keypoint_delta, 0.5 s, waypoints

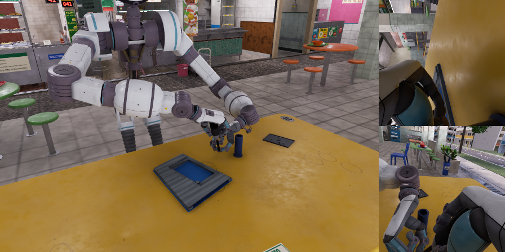R 110 524 1070, 16 91 39, 99 -15 -5, 24, tips 21 30 153, 35 72 154, 8 77 153. L 130 652 1116, -28 55 -79, 94 0 -34, 0, tips 25 -50 133, 28 -66 135, 9 -56 80. Base. Camera 1458, -1 42 91, 100 3 0

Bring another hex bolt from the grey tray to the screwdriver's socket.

R500500501514499497484503501t504533489i497486495m499485493 L500499500500501500500501500t499497498i501503498m500500499 B500500500
